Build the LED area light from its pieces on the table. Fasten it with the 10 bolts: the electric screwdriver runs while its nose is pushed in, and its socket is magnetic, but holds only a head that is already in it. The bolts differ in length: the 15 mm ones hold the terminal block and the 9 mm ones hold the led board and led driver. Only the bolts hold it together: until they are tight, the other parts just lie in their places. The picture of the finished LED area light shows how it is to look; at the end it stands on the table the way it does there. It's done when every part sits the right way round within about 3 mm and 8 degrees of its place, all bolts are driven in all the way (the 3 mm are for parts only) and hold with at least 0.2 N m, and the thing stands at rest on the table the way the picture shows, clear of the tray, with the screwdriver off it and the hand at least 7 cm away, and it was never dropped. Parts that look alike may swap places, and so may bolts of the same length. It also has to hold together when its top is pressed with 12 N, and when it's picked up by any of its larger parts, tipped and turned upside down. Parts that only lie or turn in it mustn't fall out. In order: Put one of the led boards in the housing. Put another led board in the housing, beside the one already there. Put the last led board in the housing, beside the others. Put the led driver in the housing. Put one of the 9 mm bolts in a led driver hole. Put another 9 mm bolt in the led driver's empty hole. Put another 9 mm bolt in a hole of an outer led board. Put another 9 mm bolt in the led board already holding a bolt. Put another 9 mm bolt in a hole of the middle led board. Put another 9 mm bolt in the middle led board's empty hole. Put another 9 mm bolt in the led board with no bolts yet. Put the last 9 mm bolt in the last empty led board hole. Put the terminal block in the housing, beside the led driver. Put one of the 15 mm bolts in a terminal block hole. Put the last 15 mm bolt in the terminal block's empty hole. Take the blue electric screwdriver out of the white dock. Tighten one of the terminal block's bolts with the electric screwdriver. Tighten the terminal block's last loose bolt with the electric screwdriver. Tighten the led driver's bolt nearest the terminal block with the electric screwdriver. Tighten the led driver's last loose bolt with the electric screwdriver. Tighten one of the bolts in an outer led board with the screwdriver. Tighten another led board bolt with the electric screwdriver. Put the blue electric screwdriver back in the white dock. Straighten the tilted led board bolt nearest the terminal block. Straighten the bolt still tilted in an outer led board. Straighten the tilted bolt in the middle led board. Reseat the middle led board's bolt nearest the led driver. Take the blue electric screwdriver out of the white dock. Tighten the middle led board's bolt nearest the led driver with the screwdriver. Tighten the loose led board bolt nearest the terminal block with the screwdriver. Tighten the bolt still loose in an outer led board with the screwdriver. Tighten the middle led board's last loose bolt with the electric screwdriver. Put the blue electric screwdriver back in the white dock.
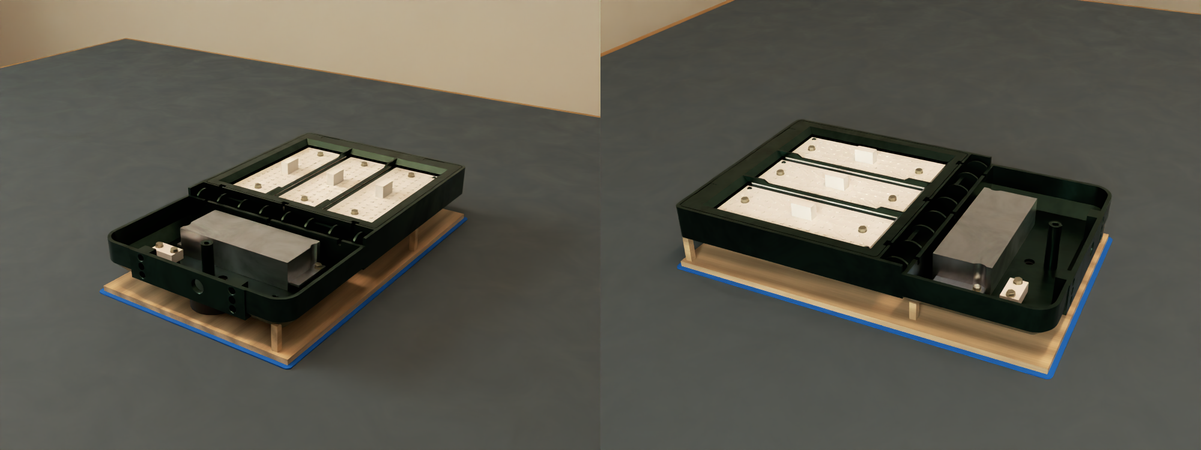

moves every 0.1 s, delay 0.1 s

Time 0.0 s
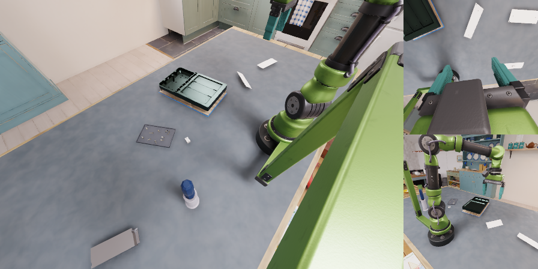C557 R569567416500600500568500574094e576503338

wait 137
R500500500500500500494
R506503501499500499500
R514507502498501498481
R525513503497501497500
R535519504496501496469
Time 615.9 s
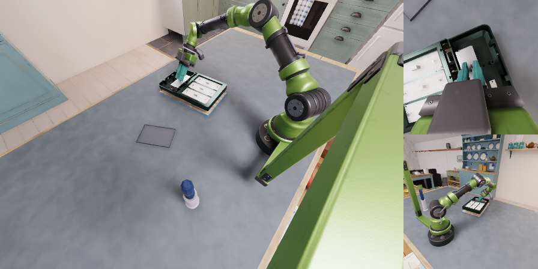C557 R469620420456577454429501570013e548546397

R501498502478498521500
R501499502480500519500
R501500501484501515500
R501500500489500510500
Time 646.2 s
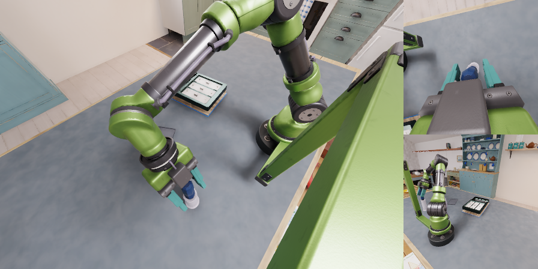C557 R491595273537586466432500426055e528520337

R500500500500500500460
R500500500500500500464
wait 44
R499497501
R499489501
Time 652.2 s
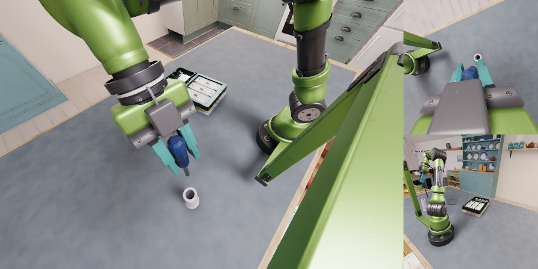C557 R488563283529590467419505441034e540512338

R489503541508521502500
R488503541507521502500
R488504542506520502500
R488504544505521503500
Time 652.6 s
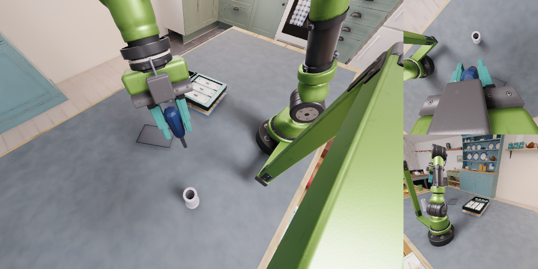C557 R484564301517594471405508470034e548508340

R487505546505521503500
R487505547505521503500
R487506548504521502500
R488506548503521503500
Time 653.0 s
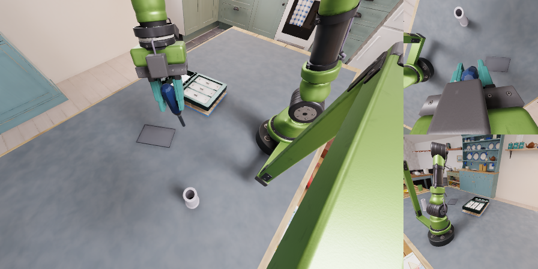C557 R479566320504597474400505502034e553507342

R488506548503521503500
R488505549503522503500
R488505550502522504500
R489504551501521504500
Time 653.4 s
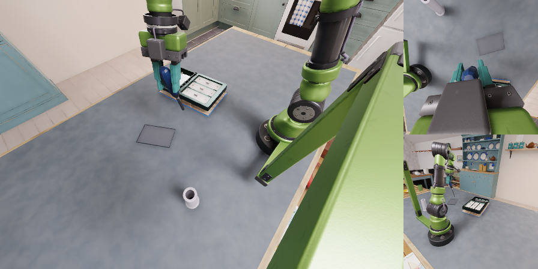C557 R474569341493597479406500533034e555507344

R489504551500520504500
R489505551500520504500
R490506552499520504500
R491505553499519505500
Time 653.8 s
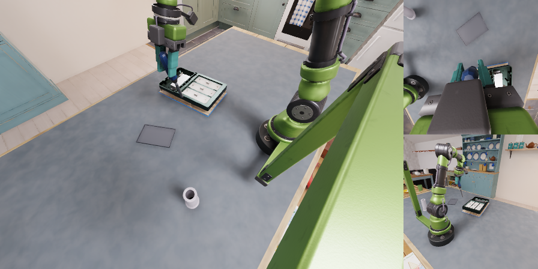C557 R469571363481597483421495561034e554508349

R492505554499519505500
R493504554498519505500
R493504553497519505500
R494505553497519505500
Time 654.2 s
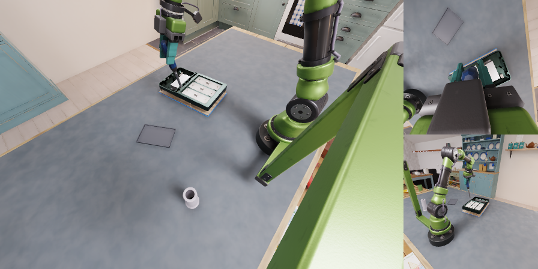C557 R466574386470595487442492581034e551511356

R496505554497519505500
R497504554497518505500
R499503554496517505500
R501502553496517506500
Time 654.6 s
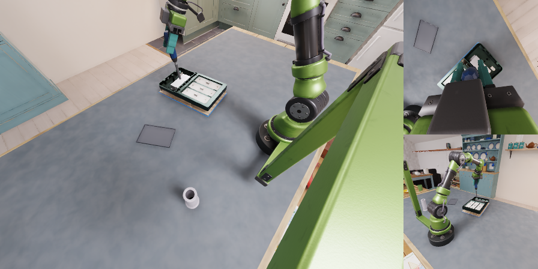C557 R464576410461592492467493594034e548516366

R502502550496517506500
R502505544496515505500
R502509534496511504500
R501512520498506503500
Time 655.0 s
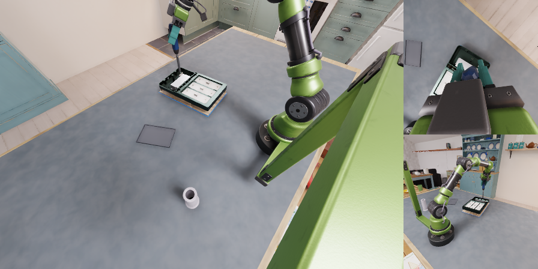C557 R465578431452588497491498600034e546523376

R499511508
hold
R500501500
hold
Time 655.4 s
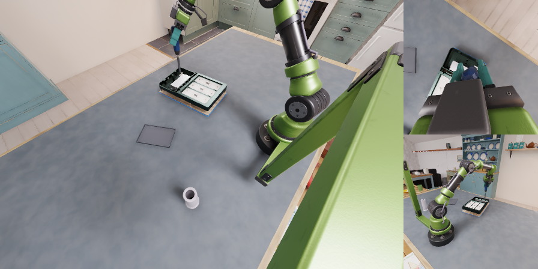C557 R465582436450586498496500600034e545526379

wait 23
R500501500
R500503500
R500505500501500500500
R500505501
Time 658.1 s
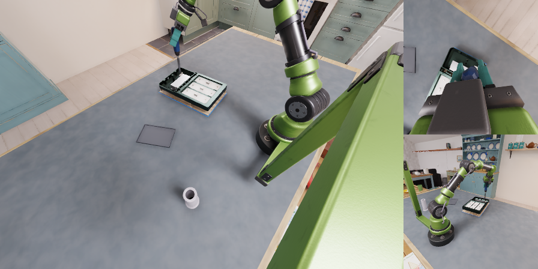C557 R465583436450587498496500600034e545526379

R500504501
R499504501
R499504501
R499503500
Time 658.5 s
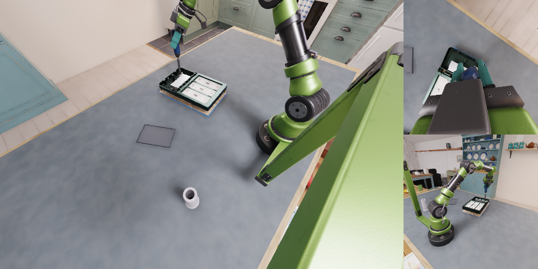C557 R465585437450586499496499600034e545526380

R500503500
R500504500
R500503501
R500503501
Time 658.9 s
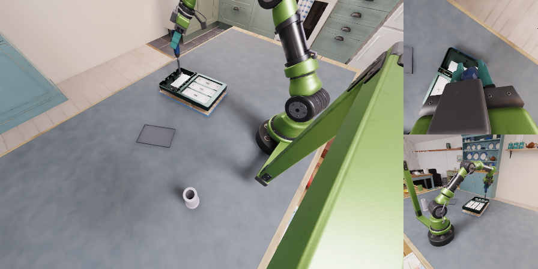C557 R465585437450587499496499600034e545526380

hold
hold
hold
R500504500
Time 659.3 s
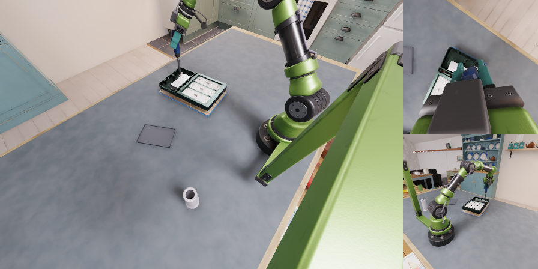C557 R465585437450587499496499600034e545527380

hold
hold
R500504500
hold
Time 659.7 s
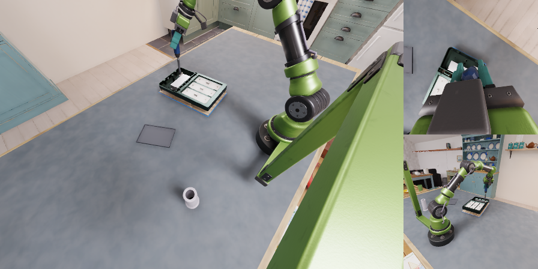C557 R465586437450587499496499600034e545527380

hold
hold
R500504502
R500505502
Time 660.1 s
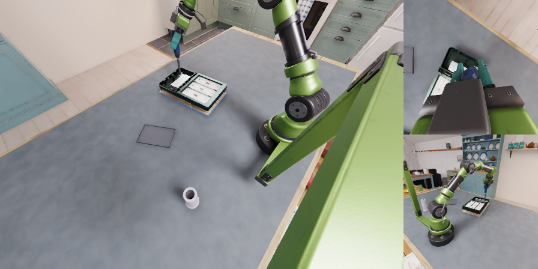C557 R465586437450587498496500600034e545527380

hold
hold
R500503500
hold
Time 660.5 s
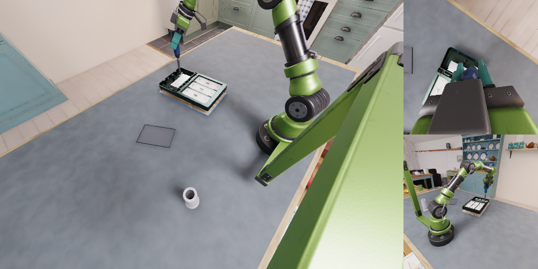C557 R465586437450587499496499600034e545527380

R500504499
hold
R500504500
hold
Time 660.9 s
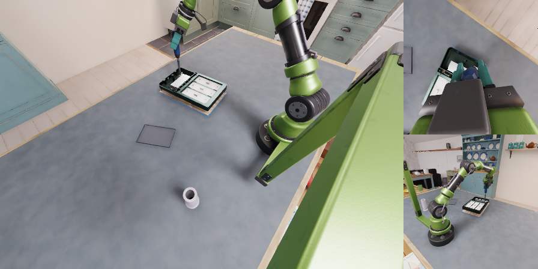C557 R465586437450587499496499600034e545526380

R500505500
hold
hold
hold
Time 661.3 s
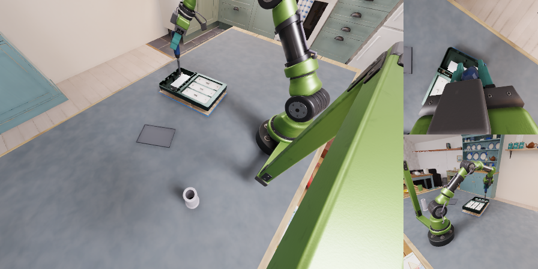C557 R465586437450587499496499600034e545527380

hold
hold
R500505500
hold
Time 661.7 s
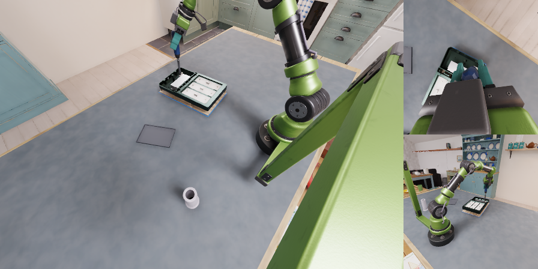C557 R465586437450587499496499600034e545527380

hold
hold
hold
hold
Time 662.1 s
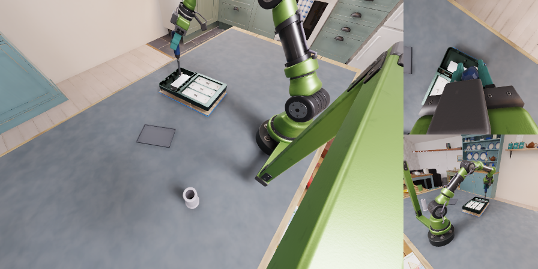C557 R465587437450587499496499600034e545527380

R500505500
hold
hold
hold
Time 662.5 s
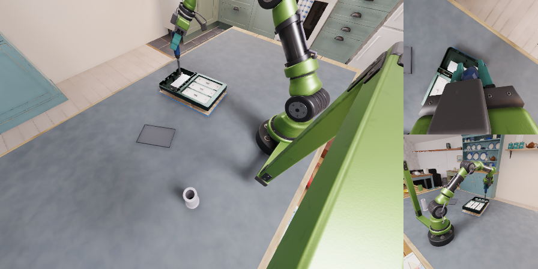C557 R465587437450587499496499600034e545527380

hold
R500505500
hold
hold
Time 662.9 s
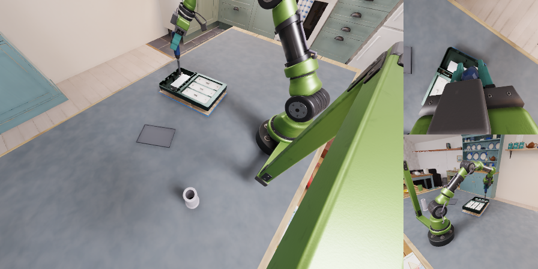C557 R465587437450586499496499600034e545527380

R500505499
hold
hold
hold
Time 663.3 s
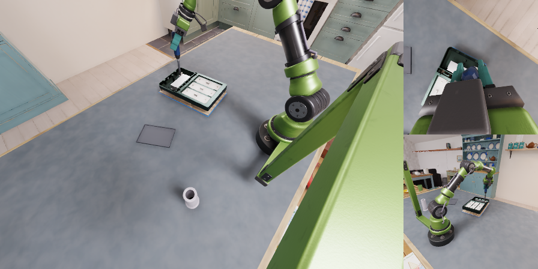C557 R465587437450586499496498600034e545526380

R500505500
hold
R500505500
R500505500
